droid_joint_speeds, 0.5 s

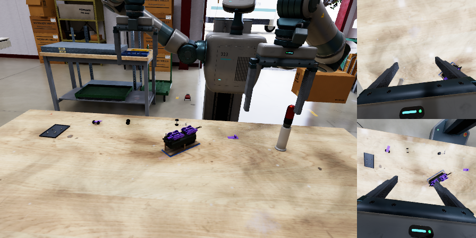R joints -5 122 25 115 -54 92 -146, 421 -431 339, 0 -1 -100, 0 100 -1, 128. L joints 99 3 -66 55 83 -115 52, 711 13 296, 0 0 -100, 0 -100 0, 128. Torso joints 580. Base. Camera 1295 -216 527, -90 -4 -44, -7 100 4

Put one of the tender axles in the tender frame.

[-0.01, 0.02, 0.01, 0.00, 0.01, -0.01, 0.01, 0.00, 0.00, 0.01, 0.00, 0.00, 0.00, 0.00, -0.01, 0.00, 0.000, -0.096, -0.193, 0.000]
